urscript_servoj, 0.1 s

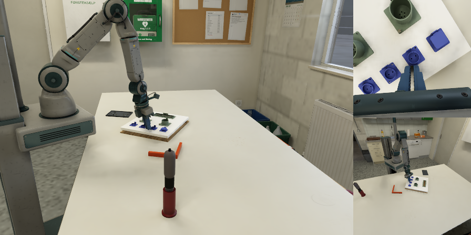R joints 19 39 2 132 -29 -5 12, 454 -112 48, 23 -1 -97, -3 -100 0, 6. Torso joints 546. Base. Camera -253 -1186 569, 60 72 -34, 77 -64 2
servoj([0.3354, 0.6878, 0.0296, 2.3073, -0.4986, -0.0912, 0.2168])
rq_move(241)
set_torso([0.546])
set_base([0.000, 0.000, 0.0000])

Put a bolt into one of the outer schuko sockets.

servoj([0.3325, 0.6925, 0.0278, 2.3039, -0.4973, -0.0928, 0.2171])
rq_move(208)
